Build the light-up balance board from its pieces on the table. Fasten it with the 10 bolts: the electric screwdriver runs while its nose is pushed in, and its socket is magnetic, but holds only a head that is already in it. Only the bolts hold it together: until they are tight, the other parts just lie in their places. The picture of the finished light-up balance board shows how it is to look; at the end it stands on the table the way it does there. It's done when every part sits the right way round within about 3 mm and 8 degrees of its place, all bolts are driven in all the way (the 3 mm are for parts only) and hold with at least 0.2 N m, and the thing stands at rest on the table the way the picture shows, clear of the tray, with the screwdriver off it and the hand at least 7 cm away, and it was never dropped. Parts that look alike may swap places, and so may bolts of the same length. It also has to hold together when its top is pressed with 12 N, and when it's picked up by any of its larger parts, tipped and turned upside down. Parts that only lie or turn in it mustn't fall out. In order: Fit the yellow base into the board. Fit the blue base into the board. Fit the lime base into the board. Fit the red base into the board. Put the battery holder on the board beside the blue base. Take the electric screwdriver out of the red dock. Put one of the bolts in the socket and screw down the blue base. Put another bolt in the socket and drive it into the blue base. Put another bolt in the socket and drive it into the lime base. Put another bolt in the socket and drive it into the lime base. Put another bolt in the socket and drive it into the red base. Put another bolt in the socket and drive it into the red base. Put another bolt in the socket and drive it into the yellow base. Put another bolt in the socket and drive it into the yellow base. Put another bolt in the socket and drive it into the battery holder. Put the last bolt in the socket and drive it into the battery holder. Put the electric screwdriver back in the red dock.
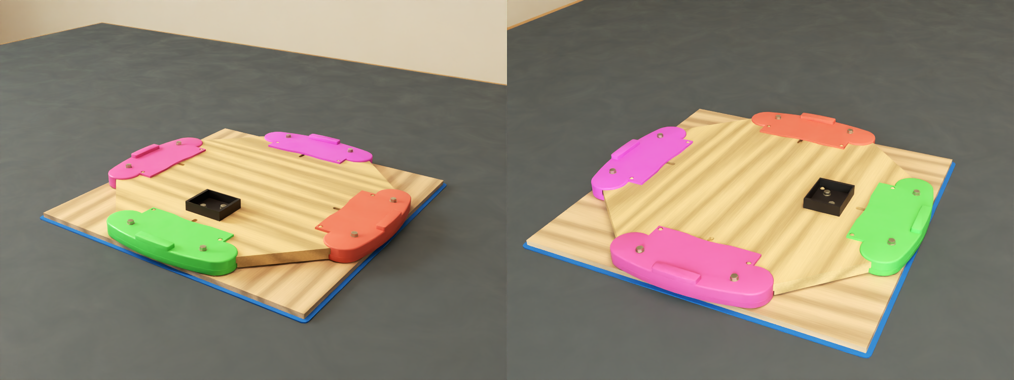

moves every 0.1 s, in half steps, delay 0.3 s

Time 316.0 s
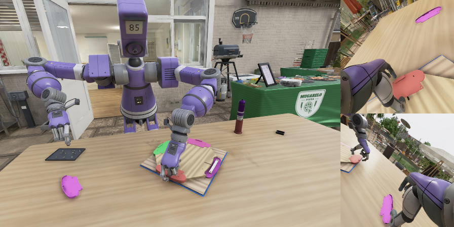C521 R397578384514597478552474419037t515511614i515583614m506543575r490540566e328510462 L499606371509598515555483582039t516491617i515416618m506457569r490460562e550529438

L493508497m500500502
L496508499497500503500m500500501r500500501
Lt499501500
L500502500500500500500
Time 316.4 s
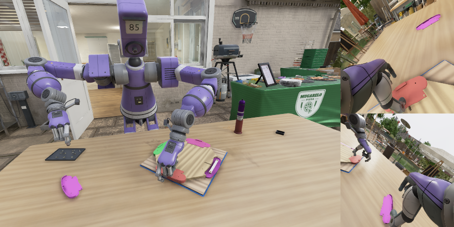C521 R397578384514597478552474419037t515511614i515583614m506543575r490540566e328510462 L496606368505600505557493582041t516492617i515415618m506456574r490460565e551528439

Li500499500
hold
hold
hold
hold
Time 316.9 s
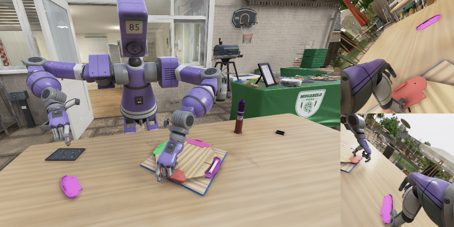C521 R397578384514597478552474419037t515511614i515583614m506543575r490540566e328510462 L495607368504600505557494582042t515492617i515414618m506456574r490460566e551529439

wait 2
L500502500
L500506500
L500508500
L500508500
L502508501
L502506501
L502504501
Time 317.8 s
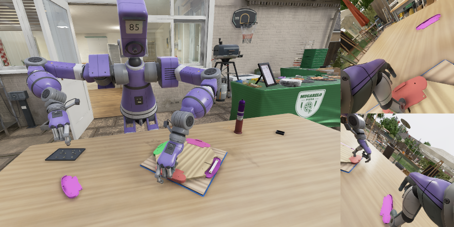C521 R397578384514597478552474419037t515511614i515583614m506543575r490540566e328510462 L495608368504600505557493582042t515493617i515414618m506456574r490460566e550529438

hold
Lt501500501
hold
Le491472490
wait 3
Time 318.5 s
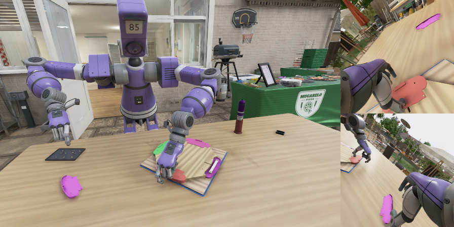C521 R397578384514597478552474419037t515511614i515583614m506543575r490540566e328510462 L495608368504600505557493582042t515492618i515414618m506456574r490460566e550527438

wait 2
L501504498
L501504496
hold
L503504499t499499499
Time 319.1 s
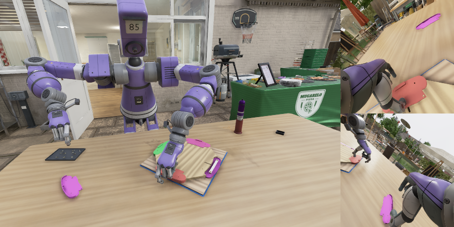C521 R397578384514597478552474419037t515511614i515583614m506543575r490540566e328510462 L496608368504600505557493582042t515492618i515414618m506456574r490460566e549525437

L503504503t498499499
L500504504
L499502504
L496502500
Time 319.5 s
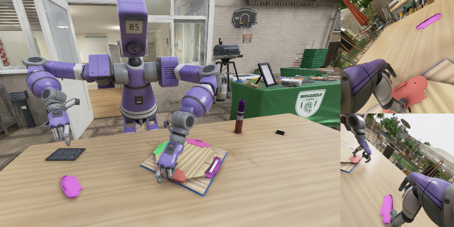C521 R397578384514597478552474419037t515511614i515583614m506543575r490540566e328510462 L496608368504600505557493582042t517492618i515414618m506456574r490460566e549525437

L494502498t499501501
L496502494e500512500
L500502494
L506504496t501500500
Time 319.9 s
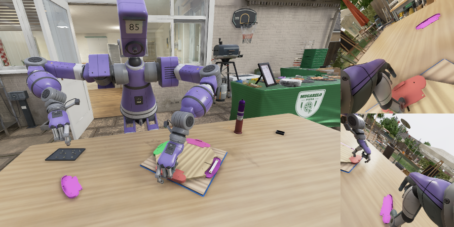C521 R397578384514597478552474419037t515511614i515583614m506543575r490540566e328510462 L495608369504600505557493582041t514492617i515414618m506456574r490460566e549525437

L507504498
L506504500
L506504502
hold
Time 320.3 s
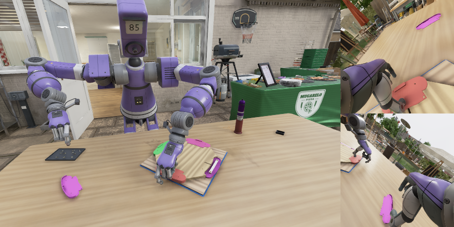C521 R397578384514597478552474419037t515511614i515583614m506543575r490540566e328510462 L495608368504600505557493582042t515492618i515414618m506456574r490460566e549527437

hold
hold
hold
hold
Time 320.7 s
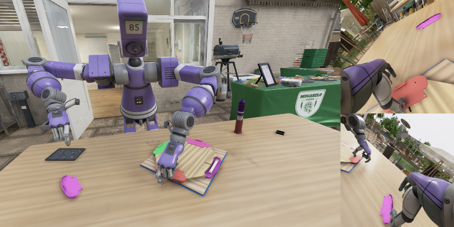C521 R397578384514597478552474419037t515511614i515583614m506543575r490540566e328510462 L496608368504600505557493582042t515492618i515414618m506456574r490460566e550526437

hold
hold
hold
Lt500501501
Lt499501501
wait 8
Lt500499499
hold
hold
hold
hold
Lt500500501
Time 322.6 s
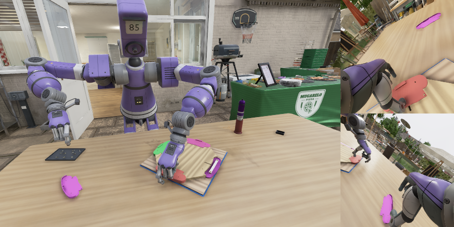C521 R397578384514597478552474419037t515511614i515583614m506543575r490540566e328510462 L496608368505600505557493582042t515492617i515414618m506456574r490460566e550526438

hold
hold
L500504500
Lt499500500
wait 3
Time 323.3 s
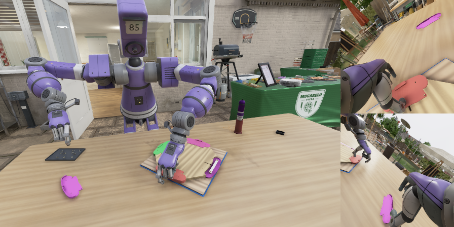C521 R397578384514597478552474419037t515511614i515583614m506543575r490540566e328510462 L496608368504600505557493582042t515492618i515414618m506456574r490460566e550526438

hold
hold
hold
hold
Lt500501500
hold
hold
hold
hold
hold
hold
hold
hold
Lt500500501
hold
hold
hold
hold
hold
hold
hold
hold
hold
Lt500501500
hold
Lt499501500
hold
hold
hold
hold
hold
hold
hold
hold
hold
Lt500501500
hold
hold
hold
hold
hold
hold
hold
hold
hold
hold
hold
Lt500500501
hold
hold
hold
hold
hold
Lt500501500
hold
hold
hold
hold
hold
hold
hold
hold
hold
hold
Lt499501500
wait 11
Lt500500501
hold
hold
hold
Lt500500499
hold
hold
hold
hold
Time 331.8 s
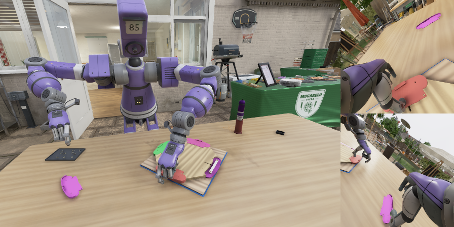C521 R397578384514597478552474419037t515511614i515583614m506543575r490540566e328510462 L496608368505600505557493582042t515492618i515414618m506456574r490460566e550526438

Lt500501501
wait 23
Lt499500500
hold
hold
hold
hold
hold
hold
hold
hold
hold
hold
hold
hold
Lt500499500
hold
hold
hold
hold
hold
hold
hold
hold
hold
Lt500500501
hold
hold
hold
hold
hold
hold
hold
Lt500500499
hold
R501502492503500503500t501506493i501494493 L500498500
R503508480511500506500t502511493i502489493 L500490500
R505514463517498511500t502511494i502489495 L501476498t500500501
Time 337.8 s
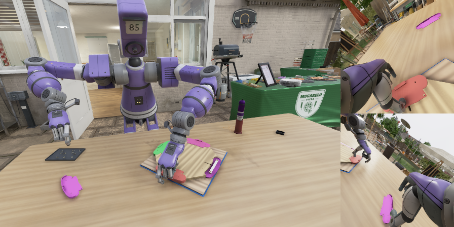C521 R397578384514597478552474419037t515511614i515583614m506543575r490540566e328510462 L496608368505600505557493582042t515492617i515414618m506456574r490460566e550526438

R507522453523494517500t501509498i501491499 L501458498
R506524455523486517500t501509499i501489500 L500448500
R507526464518476513500i501490500 L500446504
R508522473512464509500t501505500i501495500 L511452515497496501500
